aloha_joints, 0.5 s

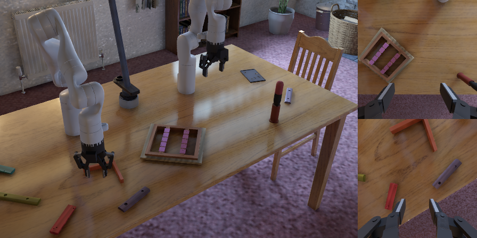R joints -29 39 -24 80 17 65 147, 570 -468 171, -1 0 -100, 59 81 0, 48. L joints -8 15 -37 93 9 75 149, 418 190 306, 0 0 -100, 0 100 0, 85. Camera 1622 -916 1126, -66 51 -55, 60 80 2
[-0.142, 0.254, -0.652, 1.628, 0.158, 1.312, 2.606, 1.00, -0.505, 0.684, -0.420, 1.396, 0.288, 1.132, 2.559, 0.56]

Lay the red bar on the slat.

[-0.141, 0.255, -0.652, 1.627, 0.159, 1.313, 2.606, 1.00, -0.646, 0.795, -0.340, 1.379, 0.285, 1.012, 2.525, 0.56]
